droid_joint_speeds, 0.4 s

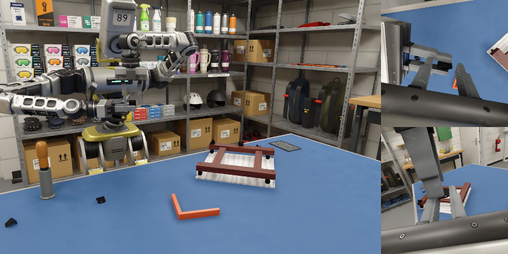R joints 74 67 -88 132 -144 -7 40, 386 -40 293, 34 94 0, 94 -34 0, 18. L joints 124 7 -99 87 124 -88 58, 379 -38 321, 0 0 -100, 33 94 0, 41. Torso joints 368. Base. Camera 1395 -386 507, -83 49 -26, 51 86 1

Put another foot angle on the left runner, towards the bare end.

[0.00, 0.00, 0.00, 0.00, 0.00, 0.00, 0.00, 0.87, -0.01, 0.00, -0.01, 0.01, -0.01, 0.01, 0.00, 0.63, 0.000, 0.000, 0.000, 0.000]
